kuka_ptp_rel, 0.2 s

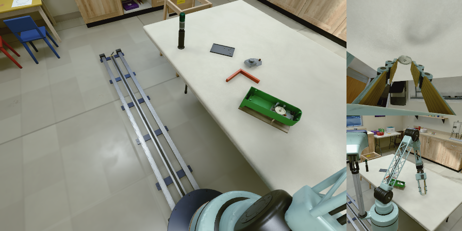R joints 51 35 124 -38 55 -20, 200 -494 100, -63 -2 -77, 2 -100 1, 45. Torso joints 7. Base. Head 2 57. Camera 50 213 664, 55 2 -84, 4 -100 0

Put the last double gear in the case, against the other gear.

PTP_REL {A1 -1.16, A2 -1.49, A3 -2.57, A4 6.75, A5 4.68, A6 0.24}
GRIP(39.2)
